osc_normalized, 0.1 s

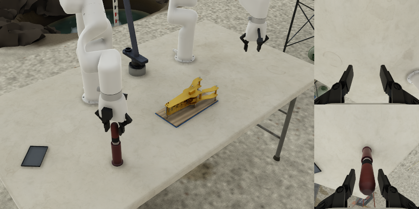R 507 -504 191, 0 0 -100, 87 50 0, 51. L 442 452 191, 0 0 -100, -64 -77 0, 60. Camera 1324 -1012 1020, -60 53 -60, 65 76 2

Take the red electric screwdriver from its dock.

[-0.002, 0.003, -0.035, 0.000, 0.000, 0.000, -0.15, 0.000, 0.000, 0.000, 0.000, 0.000, 0.000, -0.36]
